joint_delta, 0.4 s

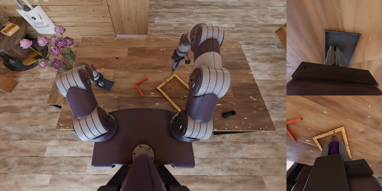R joints 7 44 29 66 1 41 -39, 539 -246 210, 1 1 -100, 51 -86 -1, 31. L joints 25 67 55 19 3 40 -145, 471 372 16, -2 -5 -100, 89 -46 0, 6. Torso joints 822. Base. Head 0 68. Camera 2 1 913, 37 0 -93, 0 -100 0

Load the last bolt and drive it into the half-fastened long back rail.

R500498500501500501500469 L501497505501504494496494 B500500500
